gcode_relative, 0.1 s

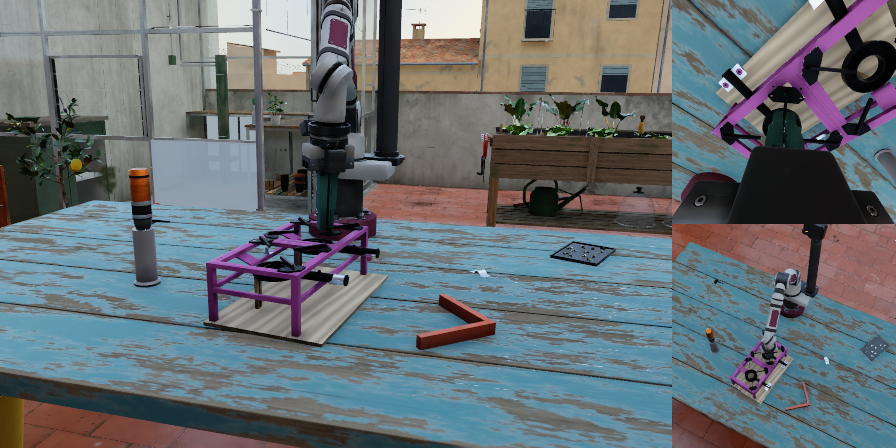R 419 75 130, -8 -6 -99, 61 -79 0, 2. Camera 1343 339 364, -94 -25 -24, -26 97 1

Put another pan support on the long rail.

G91 G1 X2.1 Y1.2 Z-2.1 A-1.0 B0.0 C0.0 S0.1
